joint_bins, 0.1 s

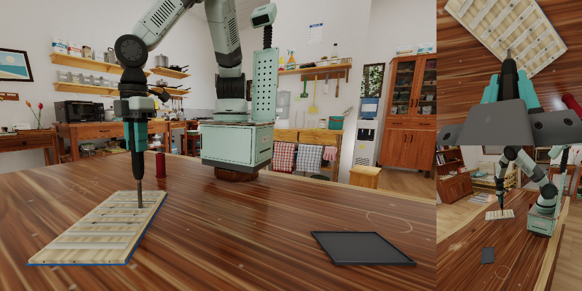R joints -23 39 -33 113 34 38 -33, 443 -51 185, 0 -1 -100, 3 -100 1, 28. Camera 739 405 270, -82 -55 -16, -56 83 1

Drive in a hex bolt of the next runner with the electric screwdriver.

128 128 128 128 128 128 128 0
